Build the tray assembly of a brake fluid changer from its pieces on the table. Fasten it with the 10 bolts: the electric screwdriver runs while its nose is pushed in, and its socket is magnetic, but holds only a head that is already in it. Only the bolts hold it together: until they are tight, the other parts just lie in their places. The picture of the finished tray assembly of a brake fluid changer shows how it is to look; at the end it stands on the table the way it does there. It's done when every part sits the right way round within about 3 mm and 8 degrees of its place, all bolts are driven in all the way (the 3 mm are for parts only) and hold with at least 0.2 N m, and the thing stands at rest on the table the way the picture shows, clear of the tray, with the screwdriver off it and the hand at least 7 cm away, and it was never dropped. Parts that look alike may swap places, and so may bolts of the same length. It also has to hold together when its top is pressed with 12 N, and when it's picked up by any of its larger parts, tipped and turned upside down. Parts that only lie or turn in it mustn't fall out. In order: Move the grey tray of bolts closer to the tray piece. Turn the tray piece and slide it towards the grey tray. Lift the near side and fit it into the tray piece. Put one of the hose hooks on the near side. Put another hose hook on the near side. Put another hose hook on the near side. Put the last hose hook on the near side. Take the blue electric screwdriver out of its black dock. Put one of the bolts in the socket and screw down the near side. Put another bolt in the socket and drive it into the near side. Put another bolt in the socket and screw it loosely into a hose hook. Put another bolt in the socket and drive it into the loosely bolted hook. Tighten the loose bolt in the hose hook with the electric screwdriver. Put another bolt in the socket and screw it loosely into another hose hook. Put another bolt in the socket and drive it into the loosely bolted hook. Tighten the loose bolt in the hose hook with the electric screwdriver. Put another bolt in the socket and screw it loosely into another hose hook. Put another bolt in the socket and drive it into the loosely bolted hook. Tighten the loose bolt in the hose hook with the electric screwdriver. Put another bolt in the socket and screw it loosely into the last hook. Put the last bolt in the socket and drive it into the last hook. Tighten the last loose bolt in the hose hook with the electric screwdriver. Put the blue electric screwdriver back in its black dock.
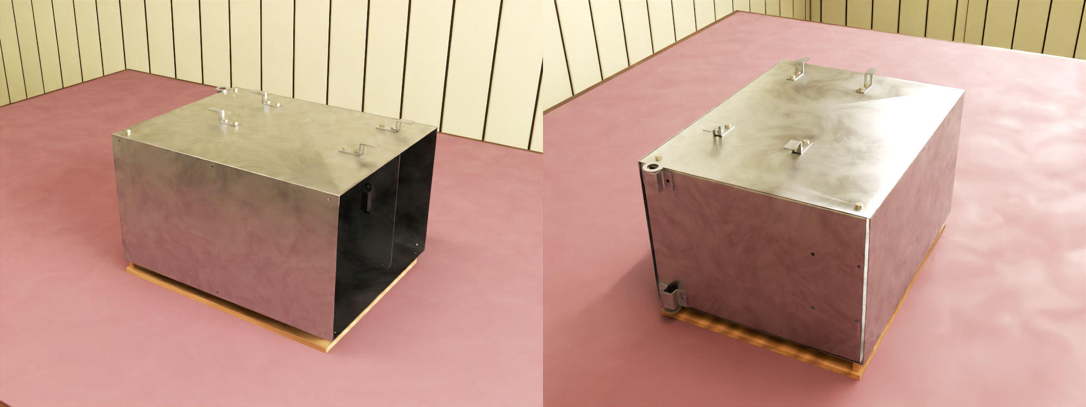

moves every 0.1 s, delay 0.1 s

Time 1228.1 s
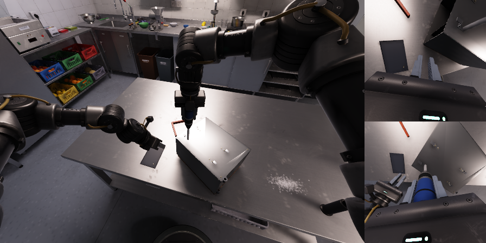C548 R506609354501600501600499500037e557522324 L473653347541588524583474452016e390567318

L487525493480466506500
L488524494482466507500
L487526494484466508500
L487527494486465509500
L487529493487465509500e524514507
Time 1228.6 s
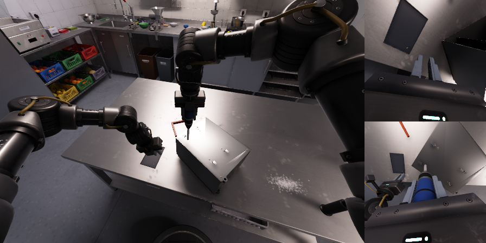C548 R506609354501600501600499500037e557522324 L466666344520597512596478515016e400573322

L487530493489467509500
L488529494491471509500
L490527495494477508500
L492524497496484506500
L494519498498491503500
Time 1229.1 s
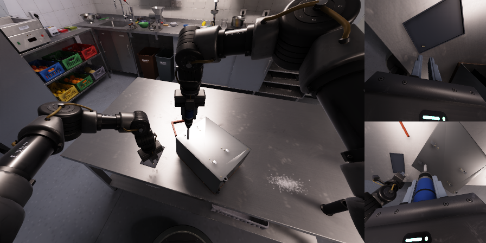C548 R506608354501600501600499500037e557521324 L461680341502600501578498562016e410581323

L497512499499495501500
L499507499
hold
L500501500
hold
